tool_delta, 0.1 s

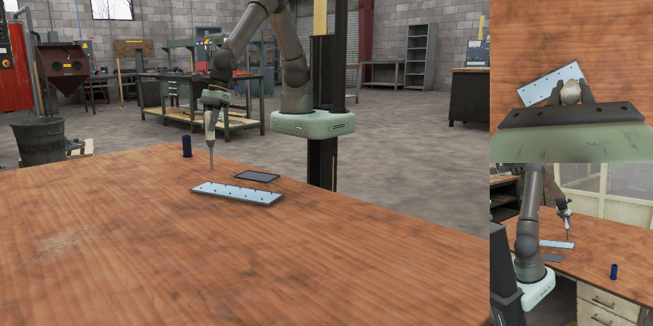R -129 232 1343, -27 94 -20, -60 0 80, 30. Base. Camera 1209, -1 26 97, 100 3 0

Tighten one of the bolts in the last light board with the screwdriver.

R496501516500500499470
